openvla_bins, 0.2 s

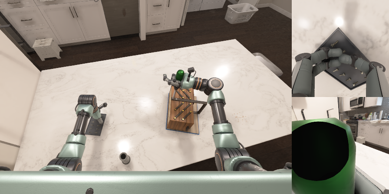R 94 -106 649, -94 -26 22, 34 -77 55, 0, tips 0 5 137, 12 -31 60, -12 -32 62. L -306 147 840, -5 53 84, 61 69 -40, 0, tips 0 6 128, 12 -5 129, -12 -5 129. Base. Head 0 56. Camera 785, 0 -56 -83

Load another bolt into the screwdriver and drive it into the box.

128 123 121 128 128 128 0 128 128 128 128 128 128 128 128 128 128 125 122 128 128 128 0 128 128 128 128 128 128 128 128 128 128 128 128 128 128
